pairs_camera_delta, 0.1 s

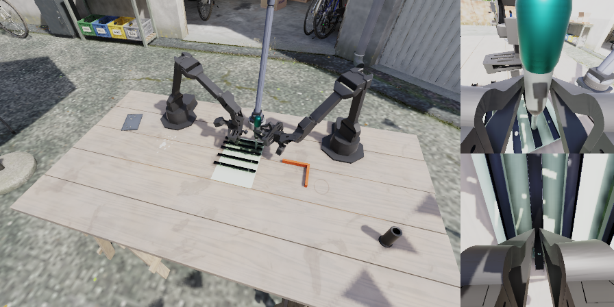R 32 -59 1271, 3 68 73, -29 71 -64, 6. L 128 -114 1167, -76 -23 60, 60 -60 53, 29. Camera 1683, -3 -68 -73

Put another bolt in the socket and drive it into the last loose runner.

R: position x=+0 y=+0 z=+0 rotation rx=+0.1 ry=-0.1 rz=+0.0 | L: position x=+0 y=-5 z=-5 rotation rx=+0.4 ry=-0.3 rz=-0.4 grip=-10
